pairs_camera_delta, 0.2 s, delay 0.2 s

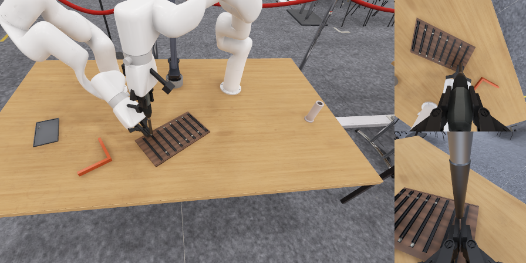R -209 0 836, 64 75 18, -55 61 -57, 2. L -173 -111 679, -7 63 78, -42 69 -59, 30. Camera 1514, 6 -64 -77

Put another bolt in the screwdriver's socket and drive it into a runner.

R: position x=+0 y=-1 z=-1 rotation rx=-0.1 ry=+0.1 rz=-0.1 grip=-1 | L: position x=+0 y=+1 z=+2 rotation rx=-0.5 ry=-0.4 rz=-0.4 grip=-30
